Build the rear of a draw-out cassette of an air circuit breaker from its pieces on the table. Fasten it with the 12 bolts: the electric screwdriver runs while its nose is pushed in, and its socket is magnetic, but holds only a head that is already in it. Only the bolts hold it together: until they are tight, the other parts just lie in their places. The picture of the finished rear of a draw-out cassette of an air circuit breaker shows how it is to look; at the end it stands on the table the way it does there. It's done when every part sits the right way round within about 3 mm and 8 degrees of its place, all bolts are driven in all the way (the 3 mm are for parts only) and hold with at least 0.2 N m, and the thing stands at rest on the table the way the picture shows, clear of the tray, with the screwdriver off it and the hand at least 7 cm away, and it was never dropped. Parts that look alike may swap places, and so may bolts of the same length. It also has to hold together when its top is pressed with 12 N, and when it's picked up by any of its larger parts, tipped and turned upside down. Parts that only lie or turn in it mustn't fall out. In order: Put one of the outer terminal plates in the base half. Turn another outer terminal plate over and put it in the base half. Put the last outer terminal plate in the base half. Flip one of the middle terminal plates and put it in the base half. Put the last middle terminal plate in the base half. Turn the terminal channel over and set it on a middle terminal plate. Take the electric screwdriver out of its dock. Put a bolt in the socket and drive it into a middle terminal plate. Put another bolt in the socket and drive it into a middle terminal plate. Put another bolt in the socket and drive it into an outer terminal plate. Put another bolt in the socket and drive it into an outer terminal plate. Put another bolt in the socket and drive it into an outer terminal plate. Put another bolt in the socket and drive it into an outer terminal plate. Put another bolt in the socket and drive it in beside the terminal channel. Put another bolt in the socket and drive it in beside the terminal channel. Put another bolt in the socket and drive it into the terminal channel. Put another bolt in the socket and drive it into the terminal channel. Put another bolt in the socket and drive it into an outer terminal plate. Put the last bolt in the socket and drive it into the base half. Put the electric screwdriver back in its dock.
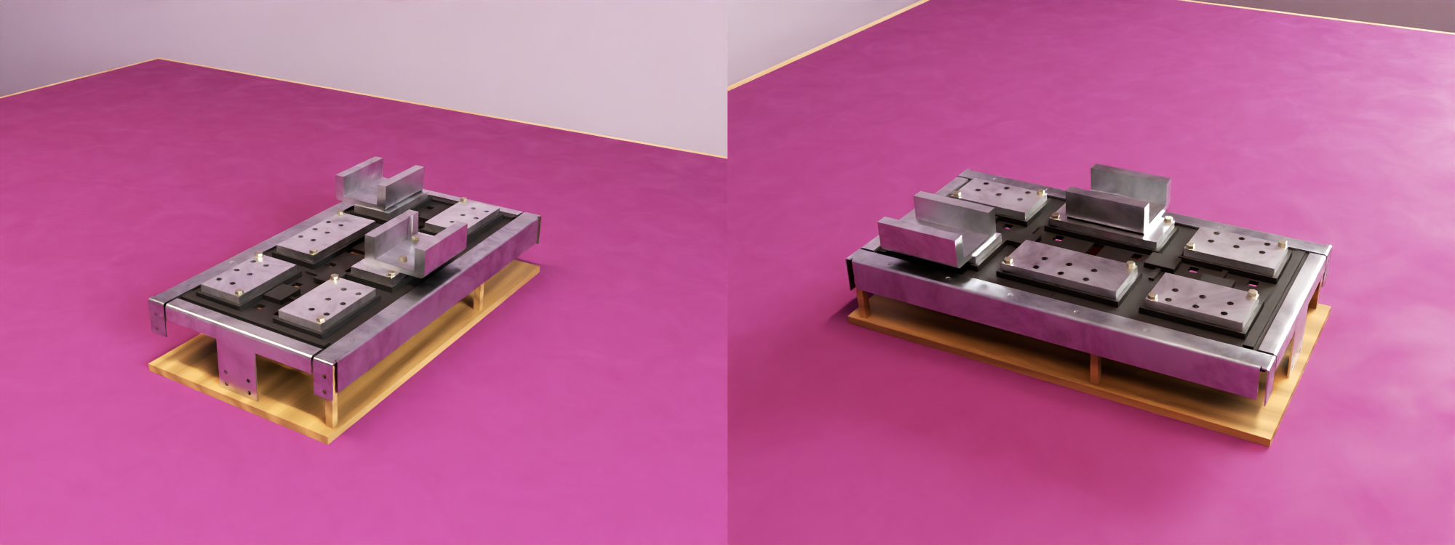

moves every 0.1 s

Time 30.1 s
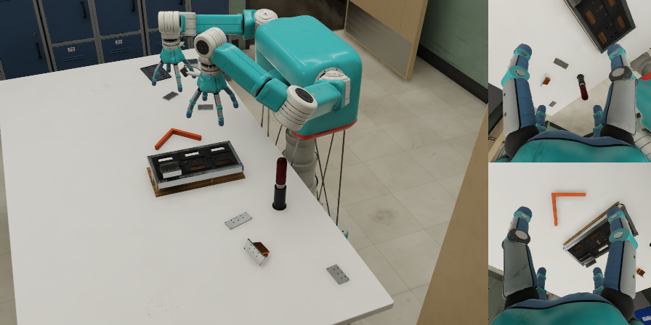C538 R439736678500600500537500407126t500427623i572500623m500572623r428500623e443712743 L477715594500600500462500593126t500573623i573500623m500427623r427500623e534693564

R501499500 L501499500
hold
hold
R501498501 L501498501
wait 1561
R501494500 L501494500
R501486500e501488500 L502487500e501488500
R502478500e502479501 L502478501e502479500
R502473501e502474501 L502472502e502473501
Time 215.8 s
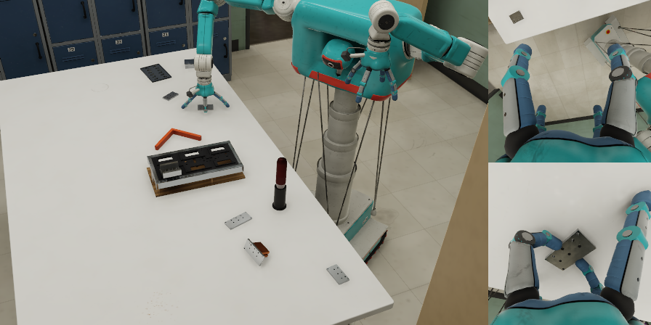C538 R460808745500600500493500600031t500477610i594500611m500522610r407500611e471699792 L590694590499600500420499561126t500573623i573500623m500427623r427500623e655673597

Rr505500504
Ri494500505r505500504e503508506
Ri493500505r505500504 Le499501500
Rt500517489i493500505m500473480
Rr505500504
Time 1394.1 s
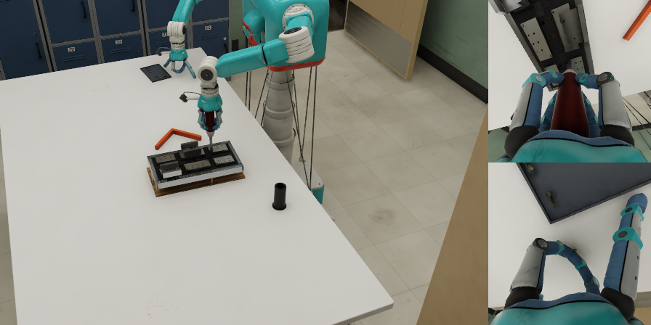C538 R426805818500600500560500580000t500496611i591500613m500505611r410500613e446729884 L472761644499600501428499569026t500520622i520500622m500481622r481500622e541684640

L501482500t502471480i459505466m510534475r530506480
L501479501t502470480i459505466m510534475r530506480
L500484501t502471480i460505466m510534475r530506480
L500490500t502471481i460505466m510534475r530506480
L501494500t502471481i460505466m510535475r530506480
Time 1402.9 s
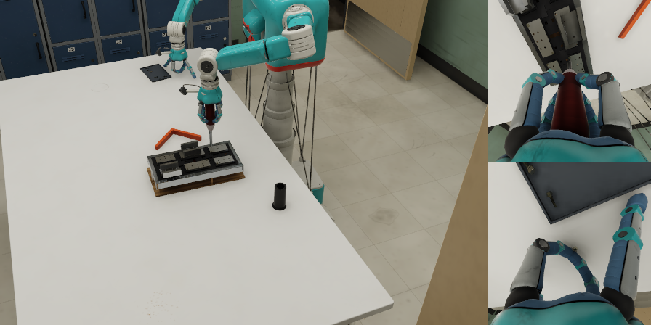C538 R426805818500600500560500580000t500496611i591500613m500505611r410500613e446729884 L472754644499600501428499569026t500520622i520500622m500481622r481500622e542682640

R501492500i501500499r501500501 Lt502471481i460504467m509536473r531505479
R501491500 Lt502471481i460504467m509536473r531505479
R500491500r503500502 Lt502471481i460504467m509536472r531505478
Ri500500499r504500502 Lt502471481i460504467m509536472r531505478
Ri499500500r504500503 Lt502471481i460504467m509536472r531505478
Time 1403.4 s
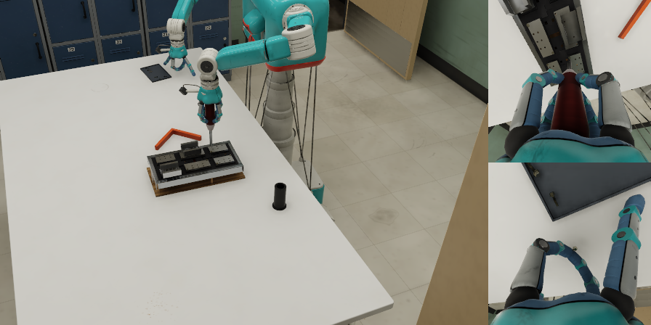C538 R426801818500600500560500580000t500496611i590500614m500505611r412500615e446727885 L472754644499600501428499569026t500520622i520500622m500481622r481500622e542682640

R501498501r504500503 Lt502471481i460504467m509536472r531505478
Ri501500500r504500503 Lt502471481i460504467m509536472r531505478
Rt500503498i501500499 Lt502471481i460504467m509536472r531505478
Rm500495497 Lt502471481i460504467m509536472r531505478
Lt502471481i460504467m509536472r531505478
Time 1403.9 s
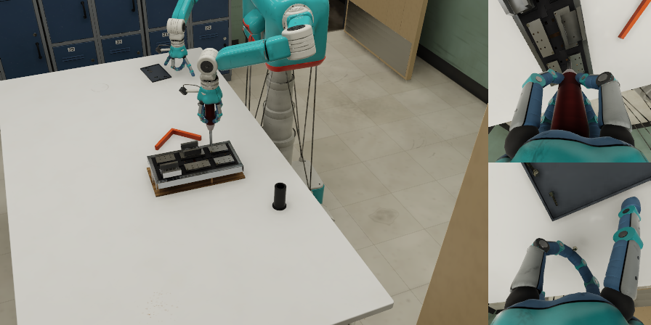C538 R426801818500600500560500580000t500496611i587500616m500505611r417500618e446727885 L472754644499600501428499569026t500520622i520500622m500481622r481500622e542682640

Ri498500501 Lt502471481i460504467m509536472r531505478
Ri497500502 Lt502471481i460504467m509536472r531505478
Ri497500502 Lt502471481i460504467m509536472r531505478
Ri497500501 Lt502471481i460504467m509536472r532505478
R501497499500499501500i499500501r500500499 L501495501t502471481i460504467m509536472r532505478
R502495497499497501500 L501492501t502471481i460504467m509536472r532505478
R503492494497494500500 L500488502t502471481i460504467m509536472r532505478
R505488490495491500500i501500499 L499485505501501500500t502471481i460504467m509536472r532505478
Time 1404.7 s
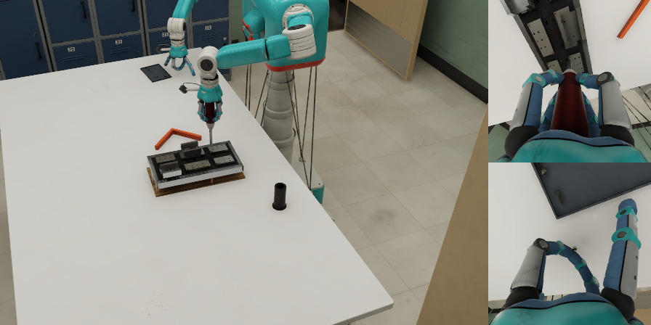C538 R427800817500600498556502583000t500496611i584500618m500505611r418500618e446727885 L472752644499600501428499569026t500520622i520500622m500481622r481500622e543681640

R506485487494488501500i502500498r499500500 L497483511504504500500t502471481i460504467m509536472r532504478
R507482485493486502500 L496484518506506500500t502471481i460504467m509536472r532504478
R507481484492485502500i499500500 L493488526508509501500t502471481i460504467m509536472r532504478
R507482484492484502500 L491493534510511501500t502471481i460504467m509536472r532504478
R507483484491484502500 L490496538512512501500t502471481i460504467m509536472r532504478e485500502
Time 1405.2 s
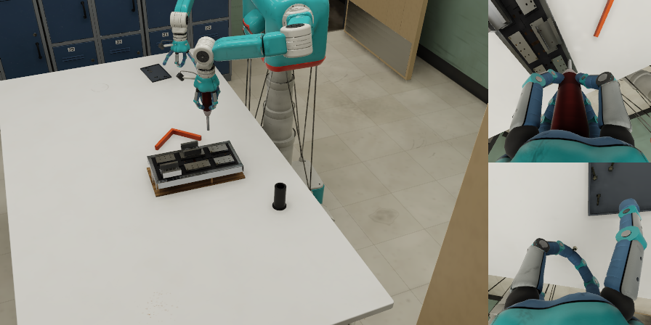C538 R430792808499599484532515593000t500496611i584500617m500505611r416500618e445724886 L468746656499599513438489578026t500520622i520500622m500481622r481500622e540681641

R507484484491484503500 L489498539513513501500t502471481i460504467m509536472r532504478
R507485484492485504500 L489497539512513503500t502471481i460504467m509536472r532504478
R508486483492485504500 L489497538512512503500t502471481i460504467m509536472r532504478
R509487483492485504500 L489497537513512503500t502471481i460504467m509536472r532504478
R508488484492485505500 L490498538513512504500t502471481i460504467m509536472r532504478
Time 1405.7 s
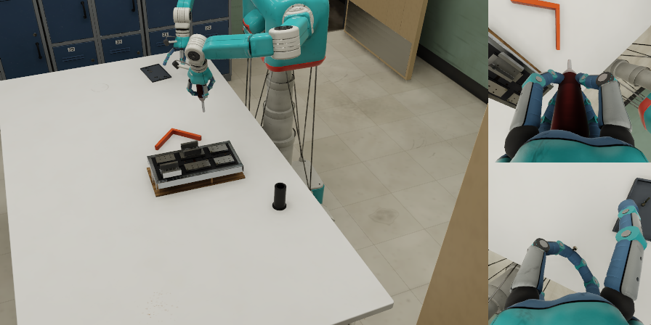C538 R433784798499595469503531595000t500496611i584500617m500505611r417500618e445723886 L462746678502593536458468585026t500520622i520500622m500481622r481500622e531683642

R507489484492485506500 L491499539512512505500t502471481i460504467m509536472r532504478
R508489484492485506500 L491498539512512506500t502471481i460504467m509536472r532504478
R508490483491485506500 L491498538513511506500t502471481i460504467m509536472r532504478e484508504
R508491483491486507500 L491498538513511506500t502471481i460504467m509536472r532504478
R507492484492486508500 L491498538513511507500t502471481i460504467m509537472r532504478
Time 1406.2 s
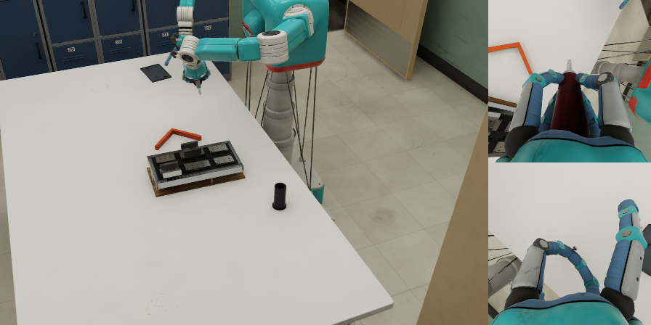C538 R437780789499589454472544586000t500496611i584500617m500505611r417500618e445724885 L457747700503582557482445581026t500520622i520500622m500481622r481500622e522689644

R507492484492486508500 L490498539513510507500t502471481i460504467m509537472r532504478
R508493484492486508500e499500496 L491499537512509507500t502471481i460504467m509537472r532504478
R507494484492487508500 L492500534510508507500t502471481i460503467m509537472r532504478
R507494484492487509500 L494502528508506506500t502471481i460503467m509537472r532504478
R508496485492487510500 L497503522506504504500t502471481i460503467m509537472r532504478
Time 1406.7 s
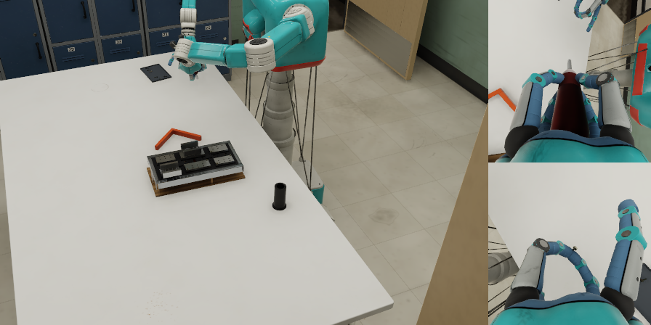C538 R440777779499581441444548568000t500496611i584500617m500505611r417500618e444725883 L452748719505570572502428570026t500520622i520500622m500481622r481500622e513697647

R508495484492487510500 L499502514504502502500t502471481i460503467m509537472r532504478
R508495484492488510500 L500501508t502471481i459503467m509537472r532504478
R507496483492489511500 L501500503t502471481i459503467m509537472r532504478
R508496482491489511500 Lt502471481i460503467m509537471r532504478
R507497483492489511500 Lt502471481i460503468m509537472r532504478
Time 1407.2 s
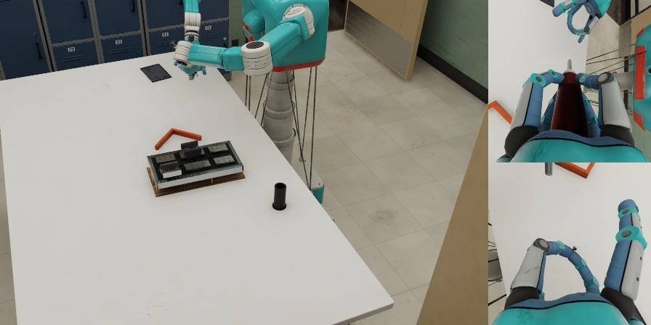C538 R444775769498571429422543545000t500496611i584500617m500505611r417500618e444729879 L451749723505567574505426567026t500520622i520500622m500481622r481500622e511700648

R508498483492489512500 Lt502471481i460503467m509537471r532504478
R508498483492489512500 Lt502471481i460503467m508537471r532504478
R508498484492490512500 Lt502471481i460503467m508537471r532504478
R507498484492490513500 Lt502471481i460503467m508537471r532504478
R508498484492491513500 Lt502471481i460503467m508537471r532504478
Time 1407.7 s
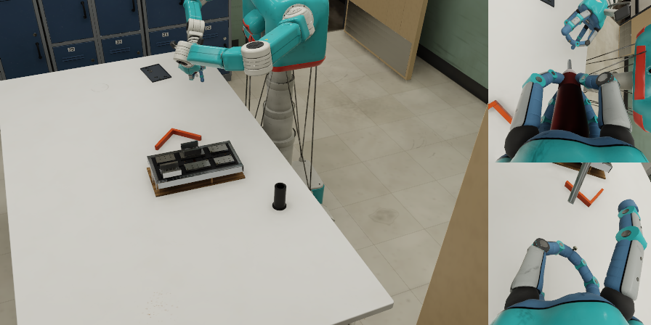C538 R448774760498559419407528522000t500496611i584500617m500505611r417500618e445734875 L452749723505567574505426567026t500520622i520500622m500481622r481500622e511700648

R507498484492491513500 Lt502471481i460503467m508537471r532504478
R507498484492491514500 Lt502471481i460503467m508537471r532504478
R506498485492492513500 Lt502471481i460503467m508537471r532504478
R506499487493494511500 Lt502471481i460503467m508537471r532504478
R505499490495495509500 Lt502471481i460503467m508537471r532504478
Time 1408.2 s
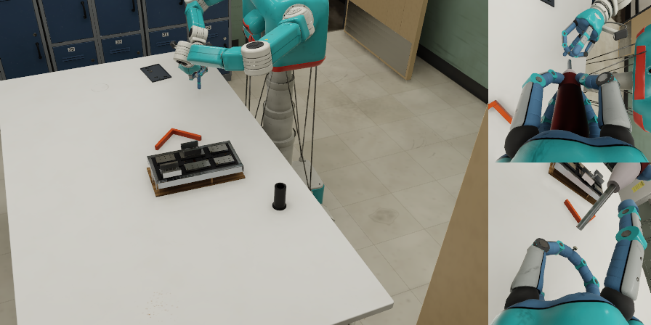C538 R451774751498546411400506505000t500496611i584500617m500505611r417500618e446740870 L451749723505567574505426567026t500520622i520500622m500481622r481500622e511700648

R505498493497497506500 Lt502471481i460503467m508537471r532504478
R503498496498498503500 Lt502471481i460503467m508537471r532504478
R502498498 Lt502471481i460503467m508537471r532504478
Lt502471481i460503467m508537471r532504478
Lt502471481i460503467m508537471r532504478
